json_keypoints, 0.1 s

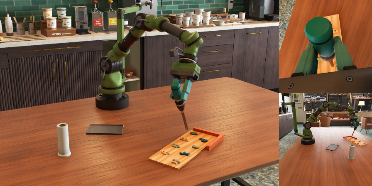R 422 -396 210, -11 -54 -84, -95 29 -6, 33. Camera 664 -1599 605, -29 91 -30, 95 31 0
{"arm": {"points": [435.8, -332.1, 310.0, 447.4, -404.0, 211.1, 397.2, -388.7, 208.0]}}

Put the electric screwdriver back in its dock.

{"arm": {"points": [400.1, -348.0, 322.4, 386.9, -418.5, 225.8, 368.3, -411.0, 224.9]}}
